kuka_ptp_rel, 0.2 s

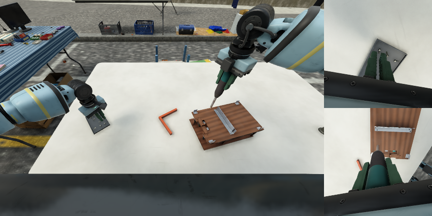R joints 113 43 -82 92 -88 100 -71, 530 -249 295, 0 -1 -100, -86 -50 0, 33. L joints 89 51 -86 86 81 -76 89, 517 334 63, -3 -5 -100, -81 59 -1, 7. Torso joints 455. Base. Camera 160 0 604, 62 0 -78, 0 -100 0

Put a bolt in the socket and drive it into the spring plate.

R: PTP_REL {A1 -0.51, A2 2.50, A3 0.12, A4 -3.08, A5 -1.00, A6 -0.14, A7 -5.70}
R: GRIP(1.0)
L: PTP_REL {A1 -1.07, A2 -0.20, A3 -0.62, A4 -1.19, A5 -2.70, A6 1.62, A7 -0.45}
L: GRIP(8.7)
